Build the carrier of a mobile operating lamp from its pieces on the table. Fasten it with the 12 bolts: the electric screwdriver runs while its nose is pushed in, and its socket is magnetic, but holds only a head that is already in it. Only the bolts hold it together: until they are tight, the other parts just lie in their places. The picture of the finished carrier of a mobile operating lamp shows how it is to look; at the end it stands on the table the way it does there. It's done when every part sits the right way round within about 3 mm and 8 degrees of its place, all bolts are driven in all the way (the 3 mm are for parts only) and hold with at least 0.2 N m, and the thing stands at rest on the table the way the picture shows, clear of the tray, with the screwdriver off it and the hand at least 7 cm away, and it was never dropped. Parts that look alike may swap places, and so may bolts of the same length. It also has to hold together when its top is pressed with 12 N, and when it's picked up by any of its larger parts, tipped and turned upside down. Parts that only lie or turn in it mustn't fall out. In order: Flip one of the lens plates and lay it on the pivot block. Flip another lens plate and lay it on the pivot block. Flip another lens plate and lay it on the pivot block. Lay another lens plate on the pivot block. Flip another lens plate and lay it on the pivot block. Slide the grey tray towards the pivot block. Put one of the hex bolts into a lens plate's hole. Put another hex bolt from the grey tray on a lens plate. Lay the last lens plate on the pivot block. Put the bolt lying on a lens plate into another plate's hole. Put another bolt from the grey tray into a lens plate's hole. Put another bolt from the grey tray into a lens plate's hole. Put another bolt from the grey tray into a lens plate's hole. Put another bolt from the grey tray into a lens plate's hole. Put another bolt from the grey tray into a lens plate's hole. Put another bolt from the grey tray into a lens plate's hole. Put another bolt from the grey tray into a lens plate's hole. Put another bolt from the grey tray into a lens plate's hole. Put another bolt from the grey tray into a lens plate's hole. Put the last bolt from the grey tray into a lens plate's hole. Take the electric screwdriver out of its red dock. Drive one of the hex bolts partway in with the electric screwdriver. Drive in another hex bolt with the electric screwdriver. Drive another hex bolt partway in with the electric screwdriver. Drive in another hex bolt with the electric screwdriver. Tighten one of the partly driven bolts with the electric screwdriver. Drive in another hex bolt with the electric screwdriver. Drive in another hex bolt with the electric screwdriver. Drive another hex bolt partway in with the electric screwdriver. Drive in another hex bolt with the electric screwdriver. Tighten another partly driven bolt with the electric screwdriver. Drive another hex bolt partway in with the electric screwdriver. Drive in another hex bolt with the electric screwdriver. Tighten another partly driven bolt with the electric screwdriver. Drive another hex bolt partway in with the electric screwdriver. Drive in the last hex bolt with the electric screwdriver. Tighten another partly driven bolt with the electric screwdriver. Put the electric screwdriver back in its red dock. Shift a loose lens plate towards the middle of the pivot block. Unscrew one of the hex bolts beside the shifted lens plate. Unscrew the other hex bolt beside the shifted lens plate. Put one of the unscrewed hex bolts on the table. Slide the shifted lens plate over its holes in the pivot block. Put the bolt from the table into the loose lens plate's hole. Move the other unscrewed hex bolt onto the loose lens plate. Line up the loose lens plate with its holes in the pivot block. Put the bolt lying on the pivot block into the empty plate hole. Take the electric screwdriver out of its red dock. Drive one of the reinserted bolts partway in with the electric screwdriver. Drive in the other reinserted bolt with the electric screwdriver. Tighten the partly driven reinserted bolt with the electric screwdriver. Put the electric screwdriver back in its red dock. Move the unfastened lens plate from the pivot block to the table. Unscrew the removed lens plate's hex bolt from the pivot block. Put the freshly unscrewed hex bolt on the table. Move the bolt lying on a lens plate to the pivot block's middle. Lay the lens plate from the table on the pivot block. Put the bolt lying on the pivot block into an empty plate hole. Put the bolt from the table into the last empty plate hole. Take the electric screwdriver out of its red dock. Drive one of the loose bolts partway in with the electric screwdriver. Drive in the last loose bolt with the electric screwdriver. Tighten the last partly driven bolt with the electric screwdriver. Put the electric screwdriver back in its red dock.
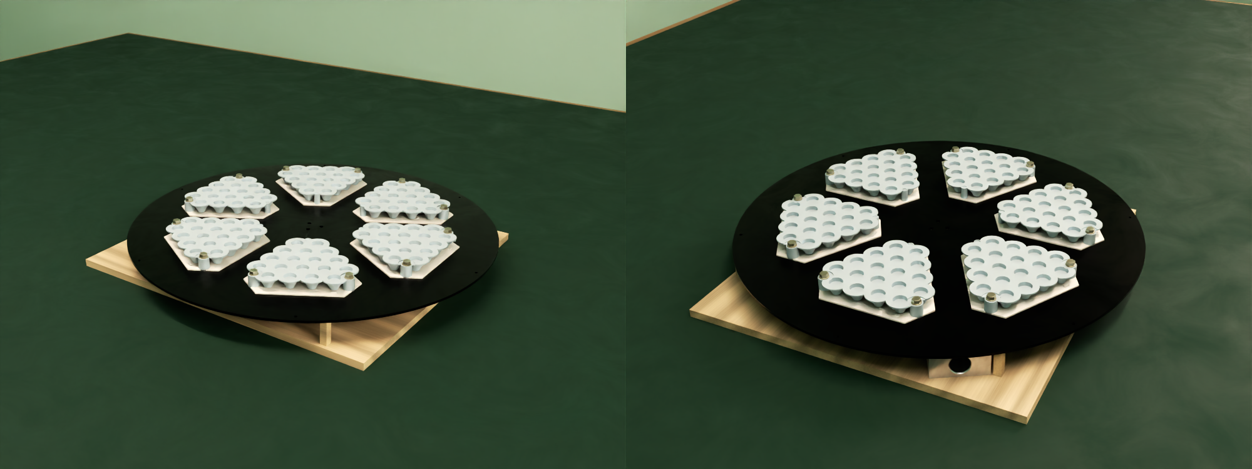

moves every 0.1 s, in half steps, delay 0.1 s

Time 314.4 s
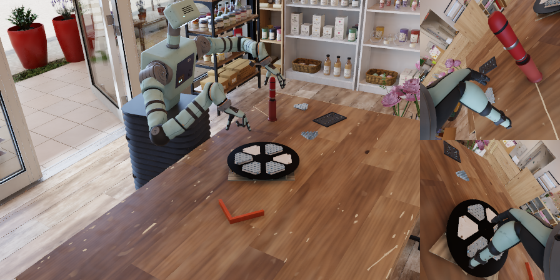C529 R519718664502600500596498471060t512490603i513589604m505536563e437712652 L581717777500600502420499560081t513511603i518411604m503411605e549684863

B540545461
B537541464
B532536469
B527531474
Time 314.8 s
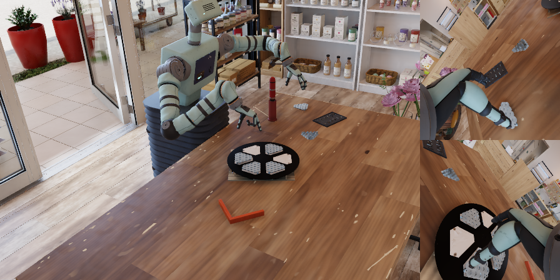C529 R530718664502600500592498460060t512490603i513589604m505536563e446712661 L605717770500600502427499569081t513511603i518411604m503411605e581684859

B522525478
B516518484
B509511491
hold
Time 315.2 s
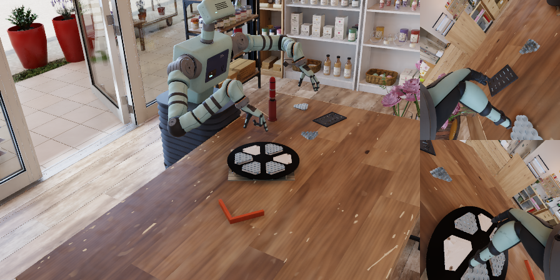C529 R536718663501600500589499455060t512490603i513589604m505536563e451712665 L616717764500600502432499573081t513511603i518411604m503411605e595684856

hold
hold
hold
hold
